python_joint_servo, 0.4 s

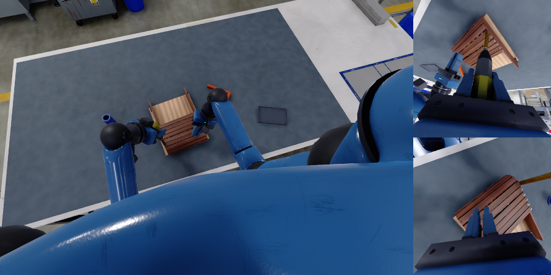R joints -7 3 94 28 -99 27, 424 -65 85, -12 45 -88, 29 87 40, 11. L joints -11 -11 131 17 -92 -29, 421 80 219, 38 -38 -85, 71 71 0, 38. Torso joints 740. Base. Camera 85 -16 880, 35 -10 -93, -28 -96 0
right.servo_j([-0.131, 0.045, 1.641, 0.493, -1.730, 0.469])
right.gripper.move(0.011)
left.servo_j([-0.200, -0.187, 2.284, 0.300, -1.614, -0.498])
left.gripper.move(0.038)
torso.move(0.740)
base.move(0.000, 0.000, 0.000)

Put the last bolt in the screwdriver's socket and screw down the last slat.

right.servo_j([-0.131, 0.047, 1.625, 0.492, -1.718, 0.462])
left.servo_j([-0.197, -0.191, 2.282, 0.302, -1.609, -0.500])
left.gripper.move(0.028)
